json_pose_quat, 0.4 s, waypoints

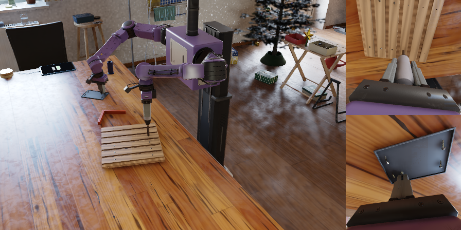R 472 -380 20, -15 -15 -98, 70 -71 0, 3. L 403 217 167, 1 0 -100, -32 -95 0, 37. Base. Camera 883 1519 987, -37 -77 -52, -90 43 0
{"right": {"position": [0.472, -0.380, 0.020], "rotation": [0.040, 0.921, 0.376, -0.095], "gripper": 0.003}, "left": {"position": [0.403, 0.217, 0.167], "rotation": [0.002, 0.987, -0.162, 0.004], "gripper": 0.037}, "base": [0.000, 0.000, 0.000]}

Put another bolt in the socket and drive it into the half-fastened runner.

{"right": {"position": [0.476, -0.375, 0.020], "gripper": 0.007}, "left": {"position": [0.403, 0.216, 0.163], "rotation": [0.001, 0.987, -0.163, 0.004], "gripper": 0.027}}
